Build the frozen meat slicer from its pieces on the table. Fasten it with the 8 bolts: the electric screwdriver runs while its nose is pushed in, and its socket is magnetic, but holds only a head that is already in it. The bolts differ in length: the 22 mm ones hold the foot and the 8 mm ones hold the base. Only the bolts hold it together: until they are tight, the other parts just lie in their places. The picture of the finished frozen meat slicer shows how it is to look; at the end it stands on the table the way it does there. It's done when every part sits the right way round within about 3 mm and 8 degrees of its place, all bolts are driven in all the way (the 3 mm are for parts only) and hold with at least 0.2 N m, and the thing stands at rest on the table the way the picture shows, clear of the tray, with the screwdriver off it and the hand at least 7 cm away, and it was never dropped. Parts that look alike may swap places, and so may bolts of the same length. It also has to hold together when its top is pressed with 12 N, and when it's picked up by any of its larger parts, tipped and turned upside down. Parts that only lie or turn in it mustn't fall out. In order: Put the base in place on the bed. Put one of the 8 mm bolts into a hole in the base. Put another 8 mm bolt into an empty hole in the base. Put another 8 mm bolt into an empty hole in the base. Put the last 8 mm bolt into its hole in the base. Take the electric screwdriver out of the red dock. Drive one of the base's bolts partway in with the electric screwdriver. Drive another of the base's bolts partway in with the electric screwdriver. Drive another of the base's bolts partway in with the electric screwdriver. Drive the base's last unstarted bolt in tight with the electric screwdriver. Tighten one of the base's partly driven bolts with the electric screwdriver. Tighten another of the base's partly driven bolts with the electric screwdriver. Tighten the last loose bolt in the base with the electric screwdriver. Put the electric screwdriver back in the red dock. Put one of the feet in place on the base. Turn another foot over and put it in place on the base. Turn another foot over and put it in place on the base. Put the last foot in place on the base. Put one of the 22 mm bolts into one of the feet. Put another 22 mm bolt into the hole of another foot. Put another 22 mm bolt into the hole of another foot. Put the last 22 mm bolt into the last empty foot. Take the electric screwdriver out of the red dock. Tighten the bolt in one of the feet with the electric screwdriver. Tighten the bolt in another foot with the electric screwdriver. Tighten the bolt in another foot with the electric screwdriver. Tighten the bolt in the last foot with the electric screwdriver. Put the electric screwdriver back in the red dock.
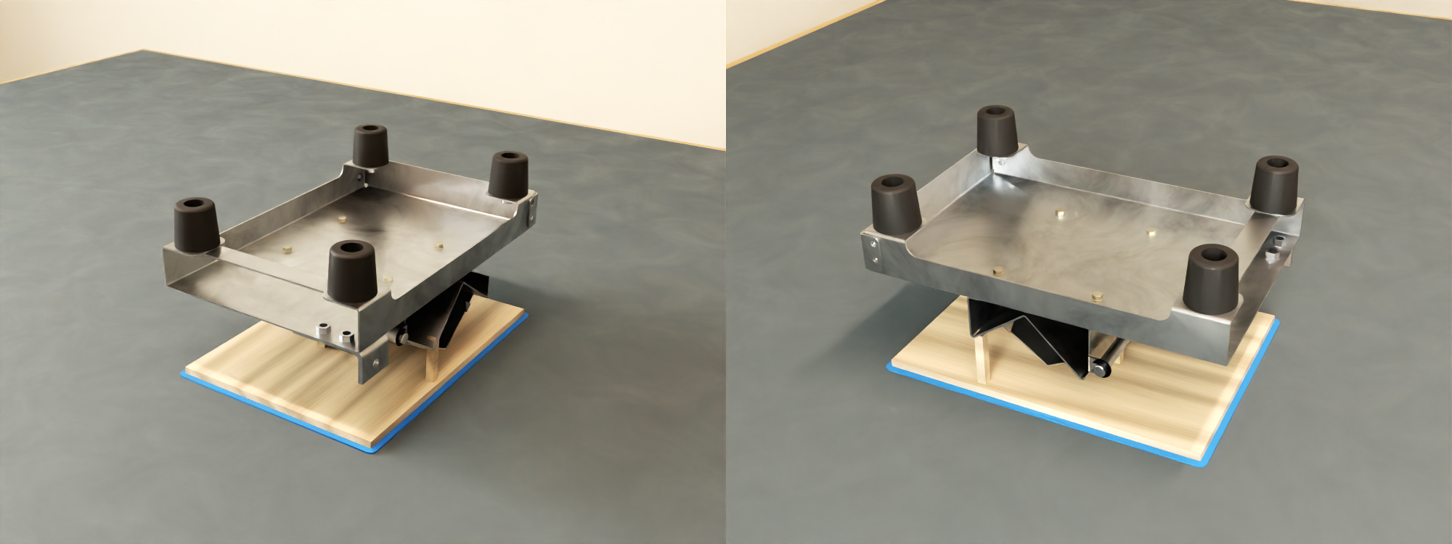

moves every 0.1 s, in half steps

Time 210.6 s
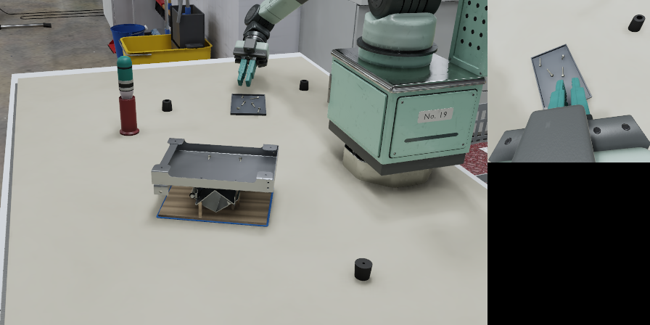C526 R503634648479558421403500526012e559556640

R495516494500502500500
R494522489
R496522491
R497520492
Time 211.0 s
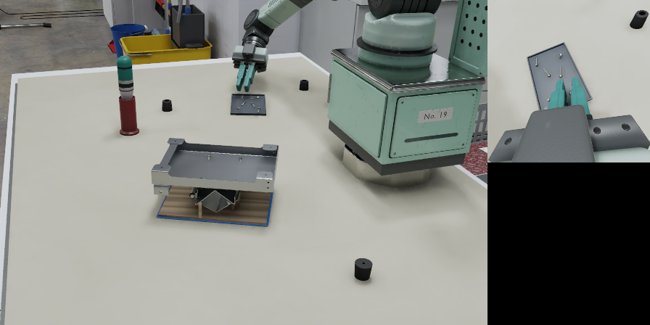C526 R502638646478558421404500526012e558558640

R499516496
R499510498
hold
R500500500
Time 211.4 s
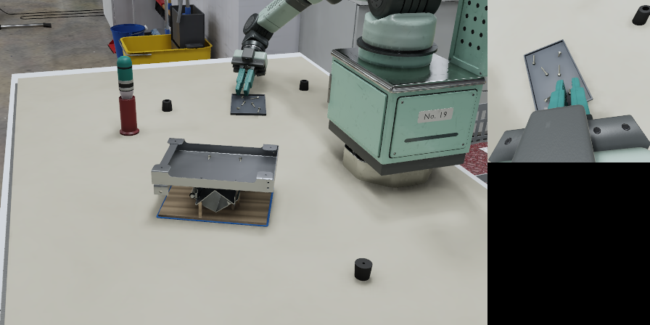C526 R502640645478558421404500526012e558560639

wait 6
R500502500
R500504500
hold
R500502500
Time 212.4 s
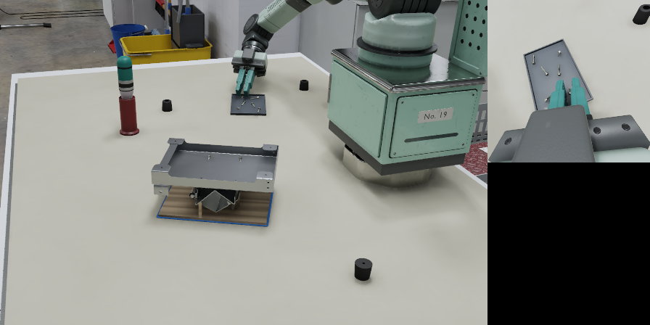C526 R502640645478558421404500526012e558560639

R500502500
R502504499
hold
hold
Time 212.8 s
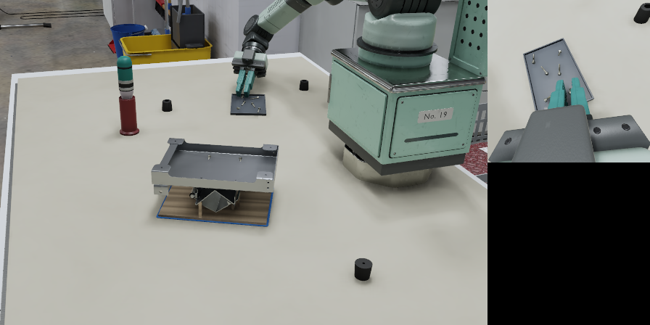C526 R502641645478558421404500526012e558560639

hold
hold
hold
hold
hold
hold
hold
hold
R500502500
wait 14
R500500500500500500488
hold
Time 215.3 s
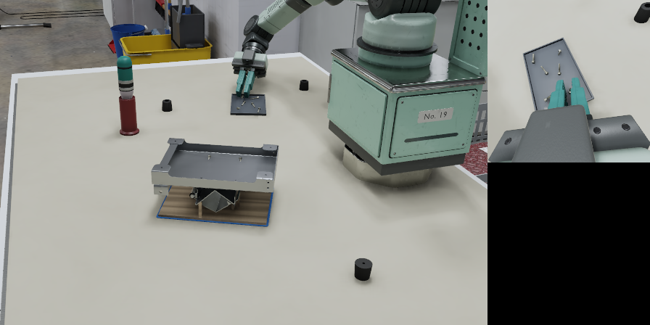C526 R502641645478558421404500526012e558560639

hold
hold
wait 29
R500484500
R500464497e504462505
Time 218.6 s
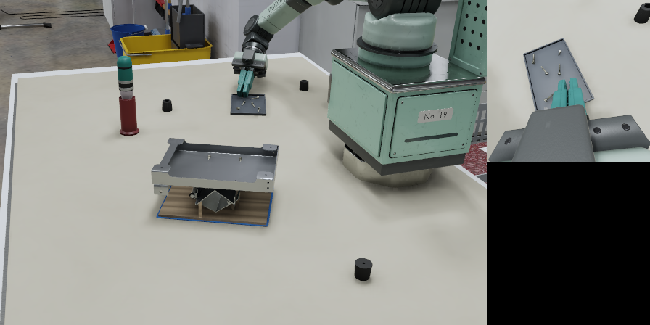C526 R502640645478558421404500526006e558559639

R500452483504502499500
R497450460508502497500
R496458435512504496500
R496466415516504495500
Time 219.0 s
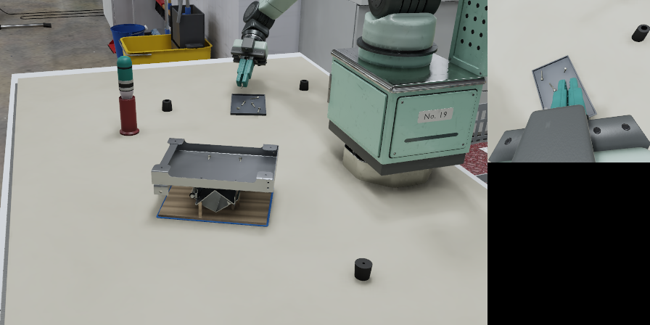C526 R502630637478562425404500528006e562541641

R495472406518504494500
R489476406518506494500
R484480405519506496500
R479482406518504494500
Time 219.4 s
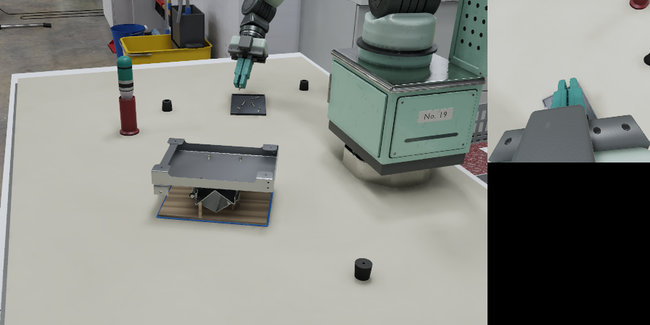C526 R499625617478573435405500532006e563521636

R474484409518504494500
R467484410518506494500
R464484412518506494500
R462486413517504492500
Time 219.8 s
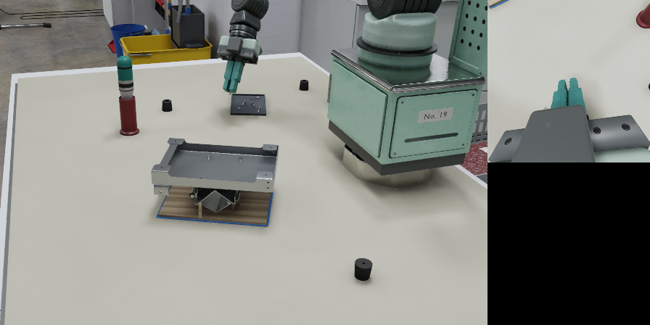C526 R493622598479582446407499536006e553508628

R463486410517504492500
R465486406517504492500
R469488406515504494500
R472490406515506494500
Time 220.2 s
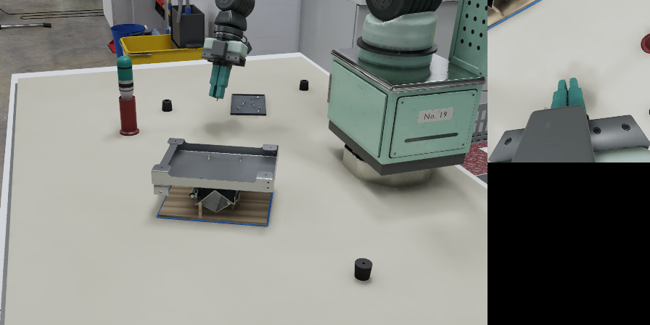C526 R485619579482589457408500539006e538498613

R478490407518506494500
R481490404518504494500
R486490405517504492500
R492488403517506492500
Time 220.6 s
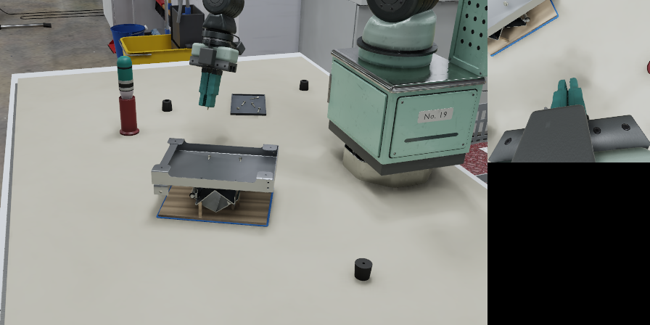C526 R481617559485594469409500542006e524489591

R498488401518506491500
R502490403518504491500
R507492402517504490500
R512492403517504490500
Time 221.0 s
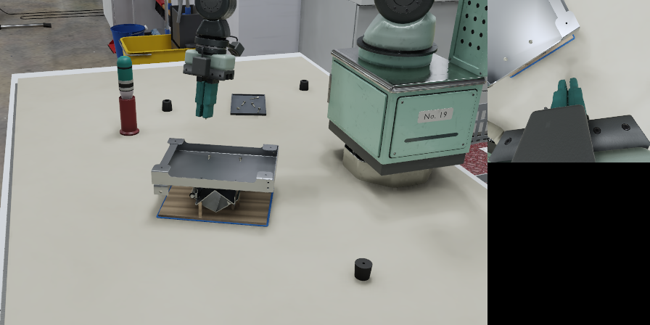C526 R482615538491598482411500546006e518483560

R517492402518504491500
R522492403518506491500
R528494407518506491500e536502361
R530496407517504490500
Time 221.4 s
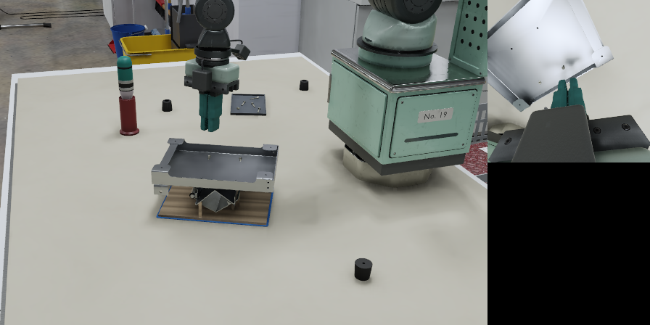C526 R486614518497600495413500549006e523482529

R535498406517504490500
R536500408517506490500
R537508412517506490500
R531520424516504491500
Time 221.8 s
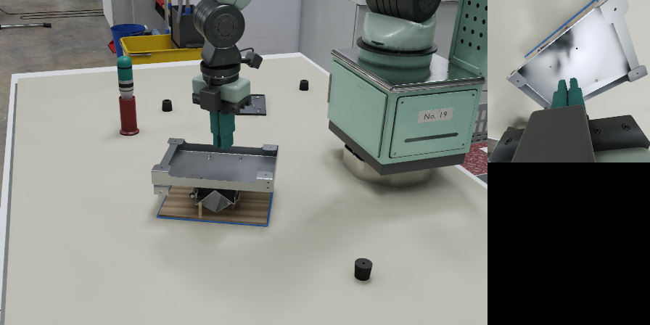C526 R493614499505600507415500553006e531486508

R522534449510502493500
R512546473505502496500
R506546491
R502536496
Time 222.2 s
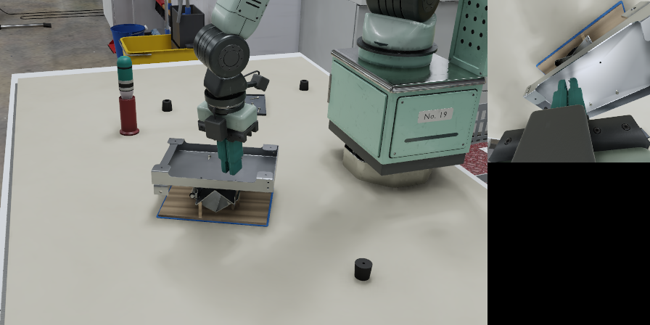C526 R497622492508599513416500554006e530494499

R500520500
hold
hold
hold
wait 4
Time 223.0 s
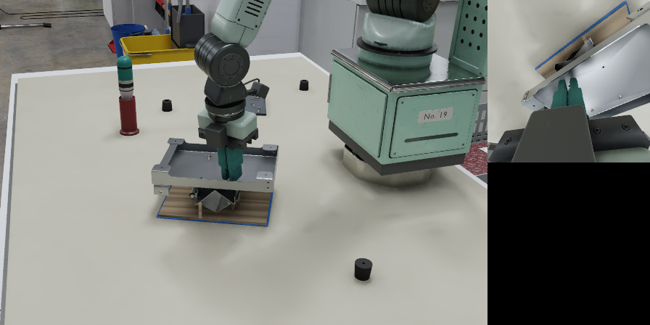C526 R497625492508599512416500554006e529495498

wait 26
R500502500
hold
R500502500
R500502500
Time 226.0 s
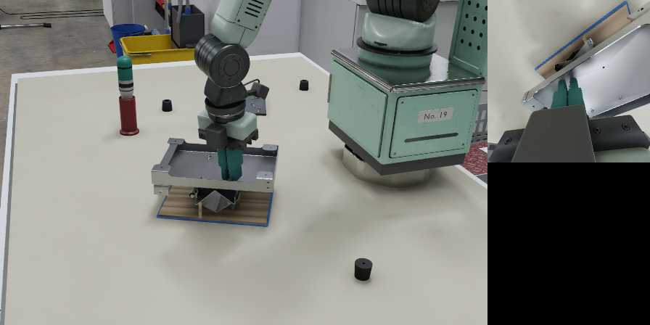C526 R497625492508599512416500554006e529496498

hold
R500502500
hold
R500502500
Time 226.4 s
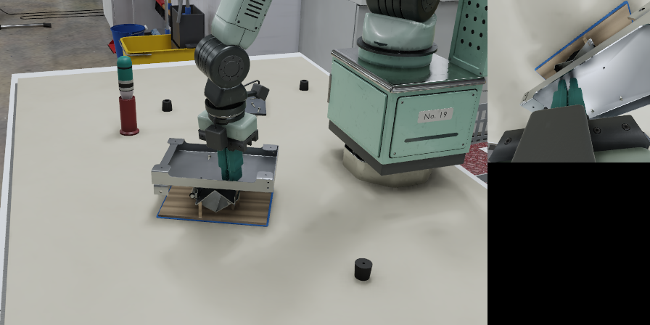C526 R497626492508599512416500554006e529496498

R500502500
R500502500
R500502500
hold
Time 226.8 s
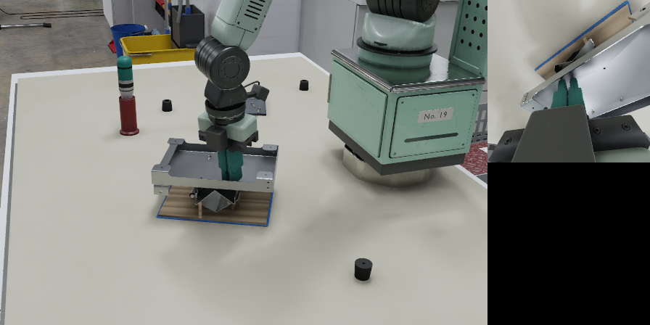C526 R497626492508599512416500554006e528496498

R500502500
hold
R500502500
R499502498
hold
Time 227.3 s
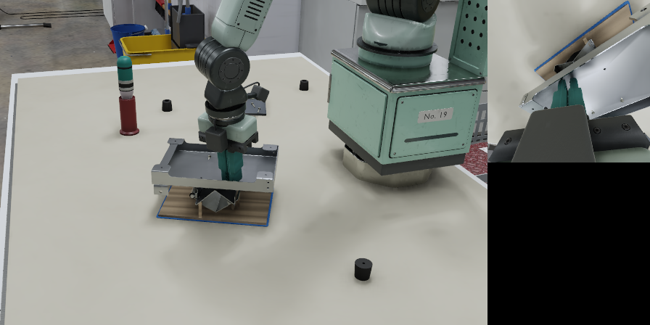C526 R497627492508599512416500554006e528496498

hold
R500500500
hold
Re481496522
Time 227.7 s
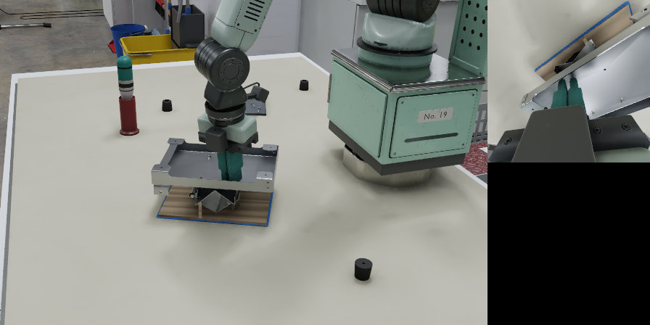C526 R497627491508599512416500554006e528497498

R500500500500500500514
R500500500500500500503
R500500500500500500506
hold
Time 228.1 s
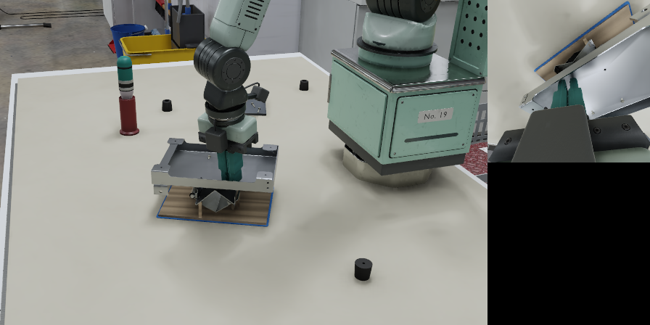C526 R497627492508599512416500554006e526496500

hold
hold
hold
hold
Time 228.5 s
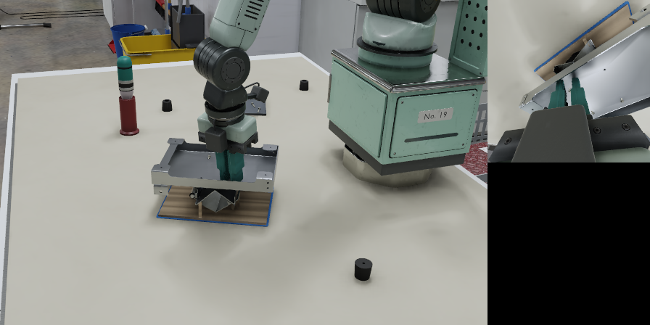C526 R497627492508599512416500554012e526496500

hold
hold
hold
hold
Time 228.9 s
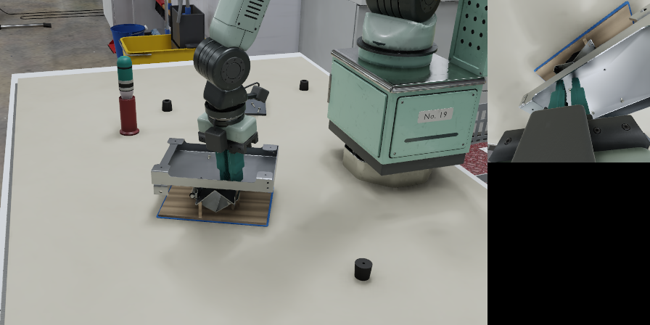C526 R497627492508599512416500554012e526496500

hold
hold
hold
hold
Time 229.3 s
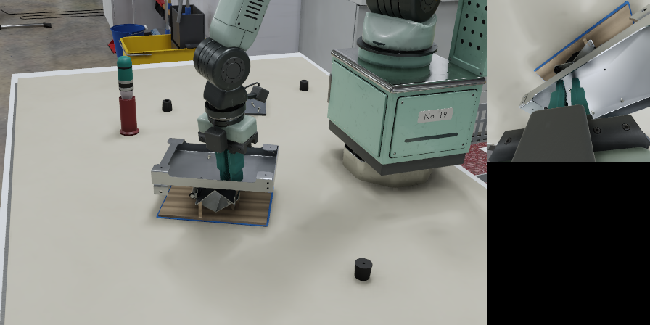C526 R497627492508599512416500554012e526496500

hold
hold
hold
hold
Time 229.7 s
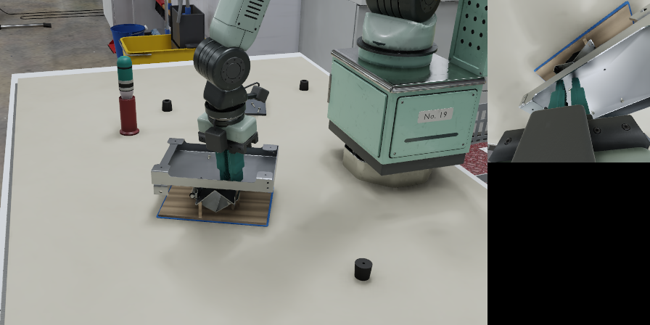C526 R497627492508599512416500554012e526496500

hold
hold
hold
hold
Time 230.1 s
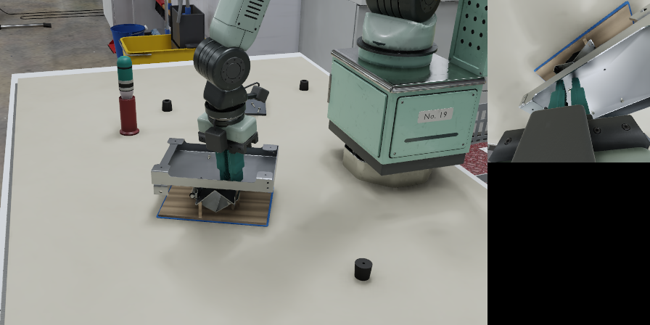C526 R497627492508599512416500554012e526496500

hold
hold
hold
hold
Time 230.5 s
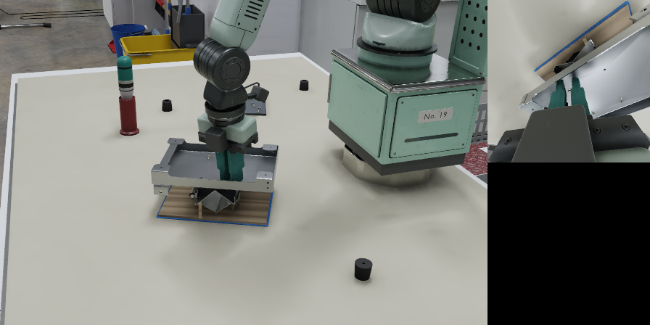C526 R497627492508599512416500554012e526496500

hold
hold
hold
hold
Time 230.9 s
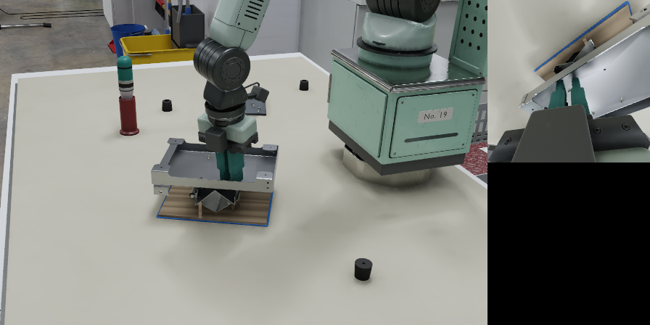C526 R497627492508599512416500554012e526496500

hold
hold
hold
hold
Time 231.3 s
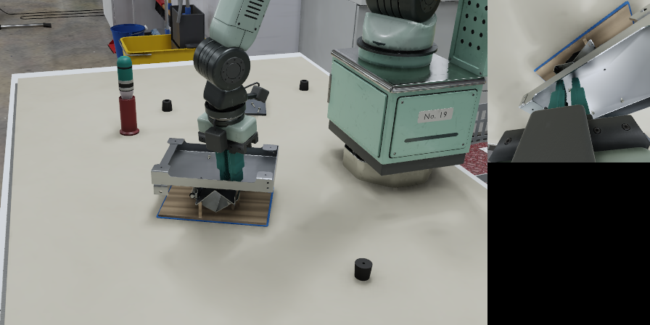C526 R497627492508599512416500554012e526496500

hold
hold
hold
hold
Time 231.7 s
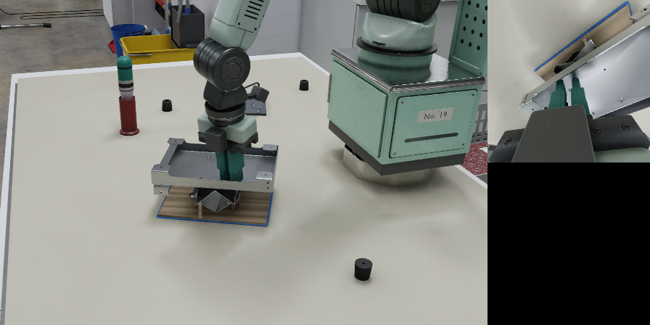C526 R497627492508599512416500554012e526496500

hold
hold
hold
hold
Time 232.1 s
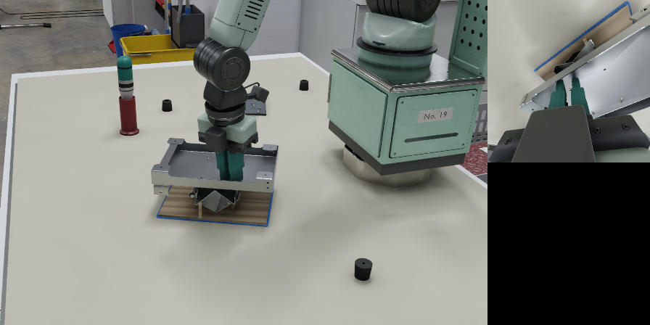C526 R497627492508599512416500554012e526496500

hold
hold
hold
hold
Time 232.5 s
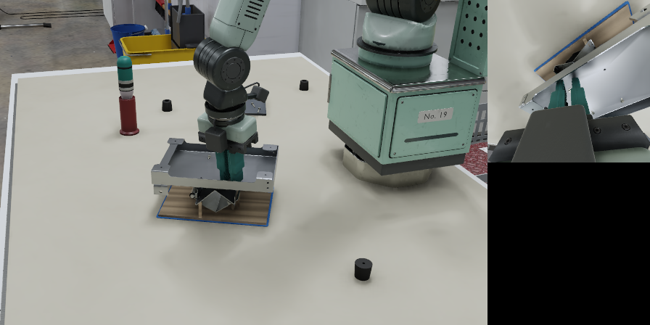C526 R497627492508599512416500554012e526496500

hold
hold
hold
hold
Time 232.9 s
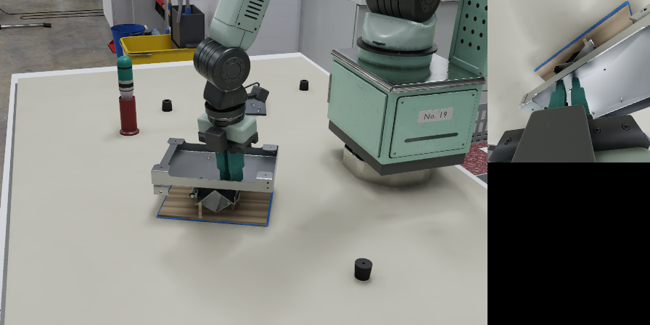C526 R497627492508599512416500554012e526496500

hold
hold
hold
hold
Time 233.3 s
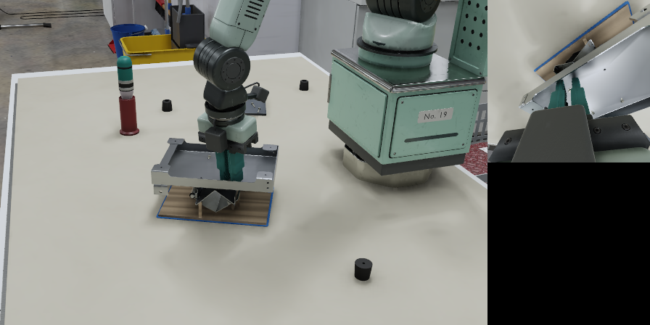C526 R497627492508599512416500554012e526496500

hold
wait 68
R500496500
R500482500
R500464503
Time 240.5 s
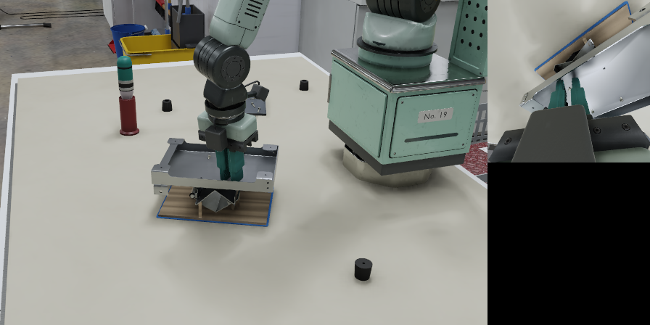C526 R497625492508599512416500554012e527495501

R491456522
R482456543498502501500
R472470569498504501500
R468486584498504501500
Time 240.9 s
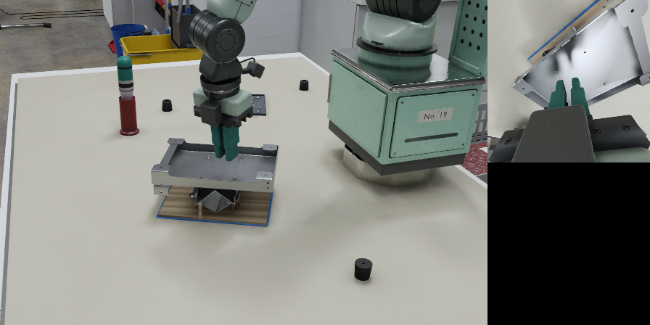C526 R493617500507599511417500555012e527488509

R466496591498504501500
R467498592498504501500
R467500592497504502500
R469504596497504502500
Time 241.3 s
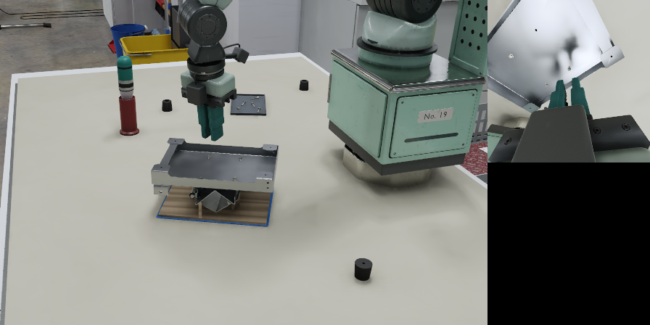C526 R486616520506599509418500558012e521486521

R475506594498504501500
R479506596498504501500
R483506598498504501500
R489506598497504502500
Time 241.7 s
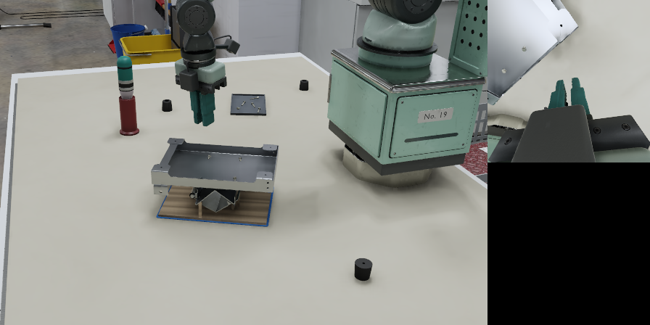C526 R481617540506600507420500560012e516487535

R496506598497504502500
R500506597500504503500
R505508596500504503500
R512508596498504501500
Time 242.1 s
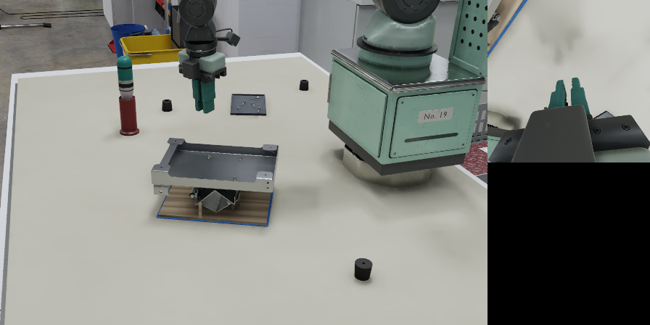C526 R481619561504600506422500562012e514487550

R518510597498504501500
R522510596498504501500
R526510595497504502500
R530510590498504504500
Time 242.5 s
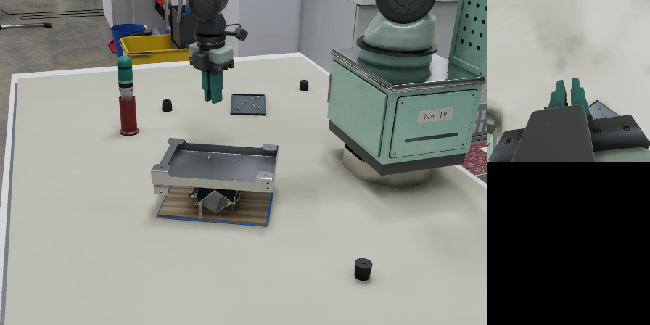C526 R486621581503600504424500565012e515488567

R537512592500504503500
R542514589498504501500
R544514592498506501500
R543514590498504501500e526512571
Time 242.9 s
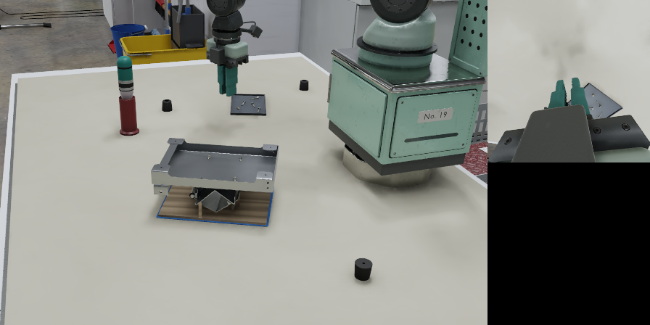C526 R494624601502600502426500567012e519489583

R536516588497504502500
R532518589
R525520584500504503500
R519524576500504503500
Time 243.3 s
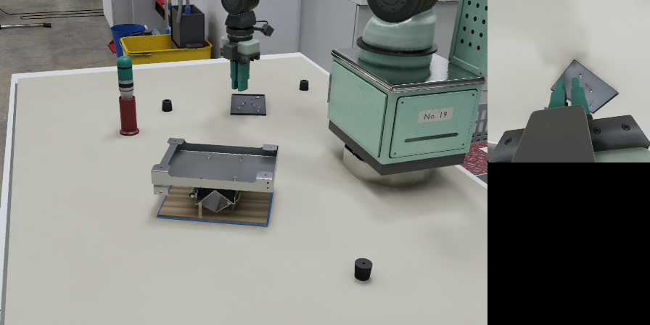C526 R501627619500600501428500569012e526493598

R512530559
R507534540498502501500
R503532520
R502528509
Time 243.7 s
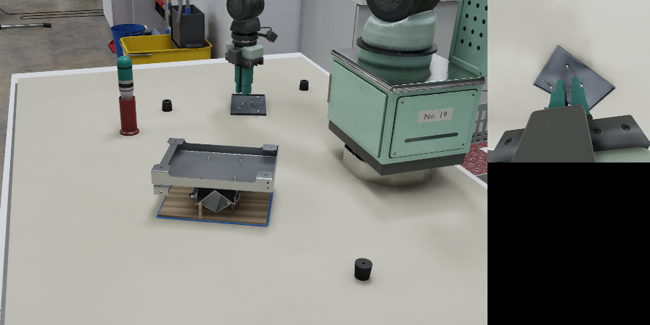C526 R503634629499600500429500570012e527500607

R500516500
hold
R500500500
hold
hold
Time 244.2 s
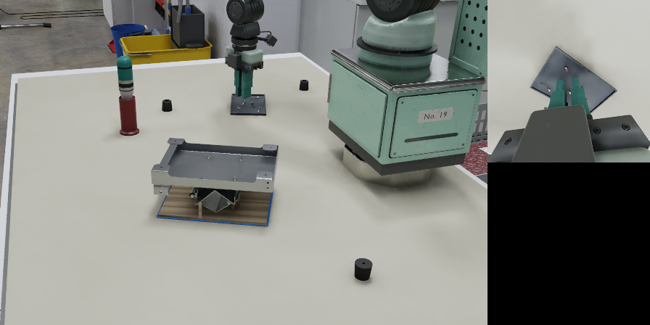C526 R503636629499600500429500570012e527502608

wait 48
R498506497
R495514494
R494520492
R492524493500498500500
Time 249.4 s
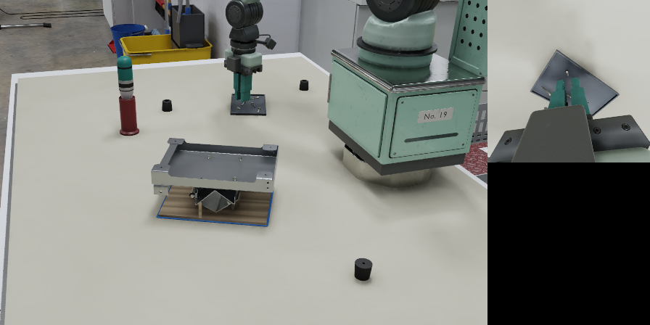C526 R502639628499600500429500570012e525504608

R494522495
R498518497
R499510498
hold
